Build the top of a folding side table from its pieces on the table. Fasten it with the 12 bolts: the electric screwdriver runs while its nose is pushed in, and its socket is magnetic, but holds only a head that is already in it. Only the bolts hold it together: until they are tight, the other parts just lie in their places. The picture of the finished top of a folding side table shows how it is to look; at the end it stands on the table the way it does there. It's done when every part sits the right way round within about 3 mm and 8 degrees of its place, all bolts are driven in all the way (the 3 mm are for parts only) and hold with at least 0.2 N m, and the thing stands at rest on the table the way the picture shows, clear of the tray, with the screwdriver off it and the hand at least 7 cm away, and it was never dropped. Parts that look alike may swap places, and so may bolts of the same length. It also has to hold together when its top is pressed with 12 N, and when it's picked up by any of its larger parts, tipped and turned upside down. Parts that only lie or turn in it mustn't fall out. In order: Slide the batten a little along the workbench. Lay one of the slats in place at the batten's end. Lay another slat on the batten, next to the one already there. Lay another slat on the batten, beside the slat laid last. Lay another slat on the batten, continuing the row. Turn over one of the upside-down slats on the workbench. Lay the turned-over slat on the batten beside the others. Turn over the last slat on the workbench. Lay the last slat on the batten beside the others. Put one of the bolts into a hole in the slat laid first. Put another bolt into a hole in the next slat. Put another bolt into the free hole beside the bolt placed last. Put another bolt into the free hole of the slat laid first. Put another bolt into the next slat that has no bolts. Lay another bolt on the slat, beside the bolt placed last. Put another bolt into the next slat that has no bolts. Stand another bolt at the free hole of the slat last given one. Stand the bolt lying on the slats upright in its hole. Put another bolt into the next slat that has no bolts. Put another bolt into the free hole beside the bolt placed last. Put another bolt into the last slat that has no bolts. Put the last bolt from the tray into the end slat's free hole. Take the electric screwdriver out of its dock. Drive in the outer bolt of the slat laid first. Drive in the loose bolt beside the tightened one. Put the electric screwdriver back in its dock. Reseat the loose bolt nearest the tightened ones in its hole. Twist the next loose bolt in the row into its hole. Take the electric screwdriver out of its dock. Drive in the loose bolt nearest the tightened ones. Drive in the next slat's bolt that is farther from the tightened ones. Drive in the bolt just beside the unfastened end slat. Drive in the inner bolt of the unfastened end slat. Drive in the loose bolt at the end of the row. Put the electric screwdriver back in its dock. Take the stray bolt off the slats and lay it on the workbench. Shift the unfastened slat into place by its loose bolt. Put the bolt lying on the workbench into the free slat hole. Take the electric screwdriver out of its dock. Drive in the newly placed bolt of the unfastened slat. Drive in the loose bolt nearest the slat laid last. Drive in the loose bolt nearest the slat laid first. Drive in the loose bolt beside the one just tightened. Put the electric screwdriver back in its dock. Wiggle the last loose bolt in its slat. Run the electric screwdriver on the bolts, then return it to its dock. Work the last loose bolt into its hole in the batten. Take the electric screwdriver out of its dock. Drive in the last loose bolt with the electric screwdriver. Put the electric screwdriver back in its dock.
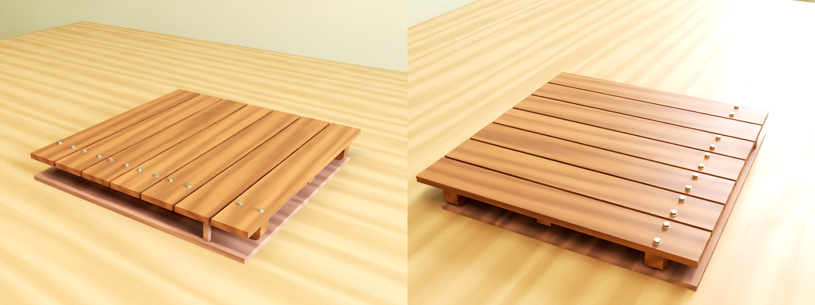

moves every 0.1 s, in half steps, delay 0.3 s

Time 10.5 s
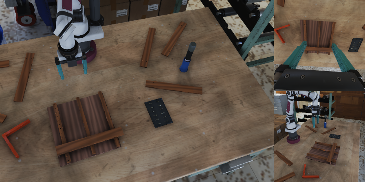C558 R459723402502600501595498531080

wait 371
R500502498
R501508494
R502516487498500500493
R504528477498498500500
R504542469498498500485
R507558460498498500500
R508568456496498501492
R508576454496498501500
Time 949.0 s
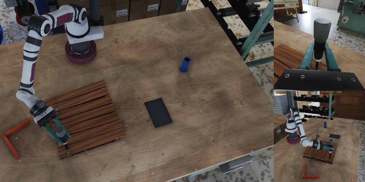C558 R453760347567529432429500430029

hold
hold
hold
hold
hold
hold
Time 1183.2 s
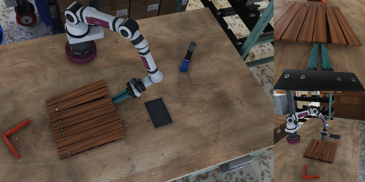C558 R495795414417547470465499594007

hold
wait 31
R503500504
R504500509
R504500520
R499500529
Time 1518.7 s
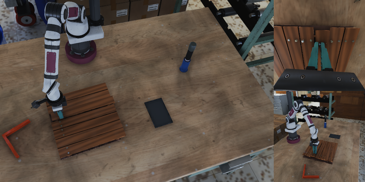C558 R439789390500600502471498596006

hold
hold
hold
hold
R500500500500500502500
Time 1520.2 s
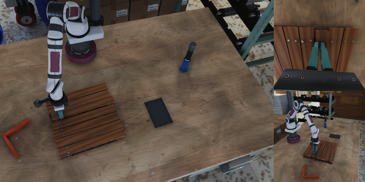C558 R439789390493600500471498596006

R500500500499500504500
R500500500499500504500
R500500500499500506500
R500500500499500506500
R500500500499500504500
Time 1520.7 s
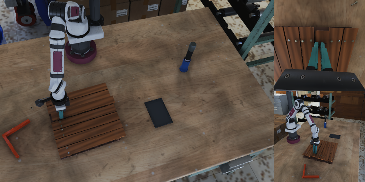C558 R439789390490599499471498596006

R500500500497500505500
hold
R500500500499500504500
R500500500499500504500
hold
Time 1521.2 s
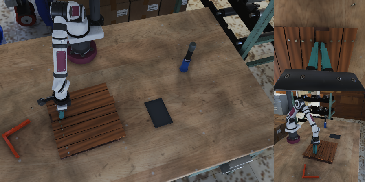C558 R438789390485599497471498596006

hold
hold
R500500500500500502500
hold
hold
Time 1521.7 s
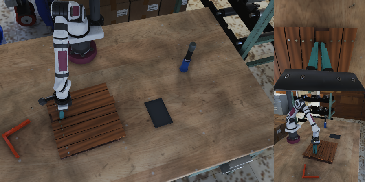C558 R438789390483599497471498596007

hold
hold
hold
hold
hold
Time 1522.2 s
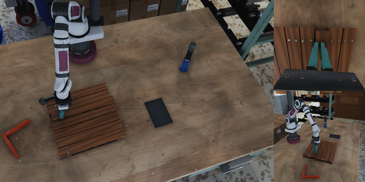C558 R439789390483598497471498596006

hold
hold
R500502500499500504500
R500500500
R500500500499500504500
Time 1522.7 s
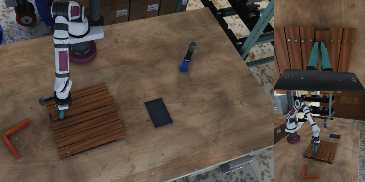C558 R439789390483598497471498596007

R500500500499500504500
R500500500499500504500
R500500500499500504500
R500500500499500504500
R500500500499500504500
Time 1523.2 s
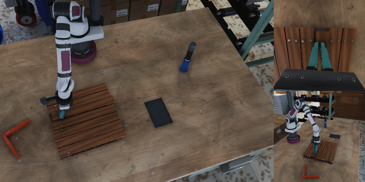C558 R438789390478598495471498596007

R500500500499500506500
R500500500499498506500
R500500500499500504500
R500500500499500504500
R500500500499500504500
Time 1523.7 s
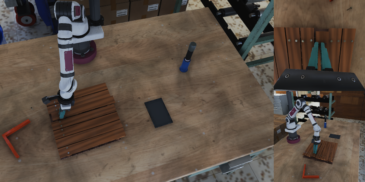C558 R438789390474596494471498596006

R500500500499500504500
R500500500499500504500
R500500500499500506500
R500500500499500506500
R500500500499500504500
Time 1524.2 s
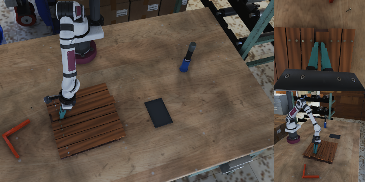C558 R438789390470595493471498596006

R500500500498500502500
R500500500498500502500
hold
hold
hold
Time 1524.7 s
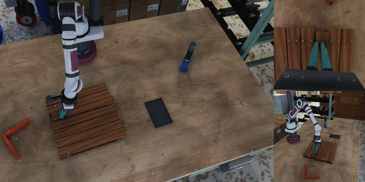C558 R438789390467594492472498596006

hold
hold
hold
hold
hold
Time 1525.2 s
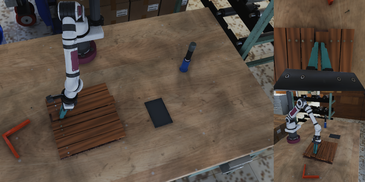C558 R438789390467594492472498596007

hold
hold
hold
hold
hold
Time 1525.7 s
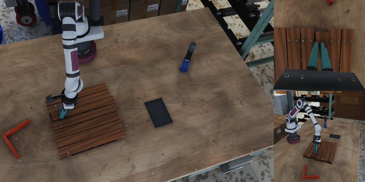C558 R438789390467594492472498596007

hold
hold
hold
hold
hold
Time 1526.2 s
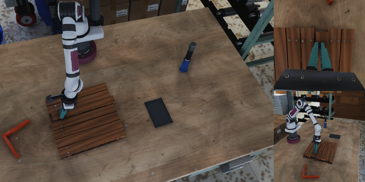C558 R438789390467594492472498596007

hold
hold
hold
hold
hold
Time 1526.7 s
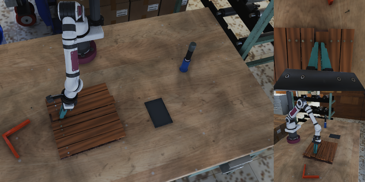C558 R438789390467594492472498596006

hold
hold
hold
hold
hold
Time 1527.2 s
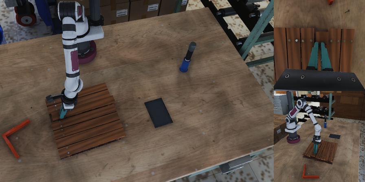C558 R438789390467594492472498596006

hold
hold
hold
hold
hold
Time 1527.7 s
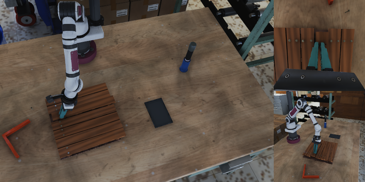C558 R438789390467594492472498596007

hold
hold
hold
R500500500501500496500
R500500500503500491500
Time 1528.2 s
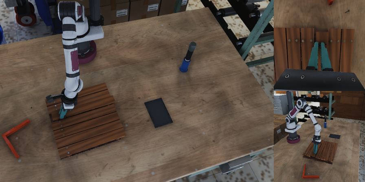C558 R438789390467594492472498596007

R498500500504500489500
R500500500504500487500
R500502500504500487500
R500502500504500487500
R500502500504500487500
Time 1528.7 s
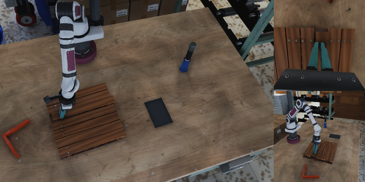C558 R438789390474597495471498596006

R498502500504500487500
R498502500504500487500
R500502500503500485500
R500502500503500485500
R500502500504500487500
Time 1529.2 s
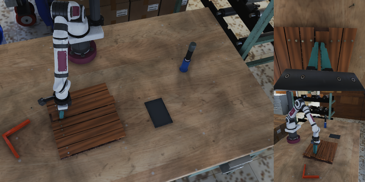C558 R438789390486599498471498596006

R500502500504500487500
R500500500502500489500
hold
hold
R500498500
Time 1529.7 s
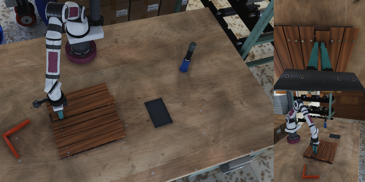C558 R439789390499600502471498596006

hold
hold
hold
hold
hold
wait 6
